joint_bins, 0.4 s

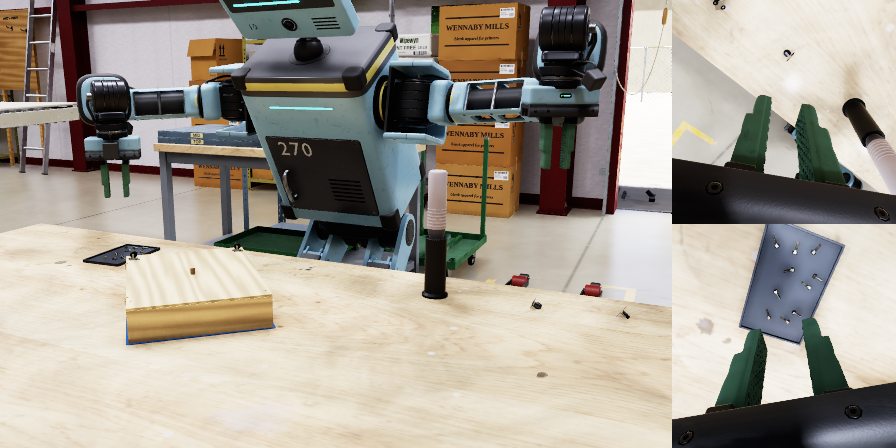R joints 115 60 -79 113 90 -97 16, 471 -299 907, 0 0 -100, -61 79 0, 29. L joints 132 85 -79 82 88 -113 28, 412 624 1019, 0 0 -100, 50 -87 0, 21. Torso joints 360. Base. Camera 1552 817 1168, -86 -45 -22, -46 89 -1

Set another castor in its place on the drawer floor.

128 128 128 128 128 128 128 67 119 125 132 69 104 137 103 48 128 128 128 128
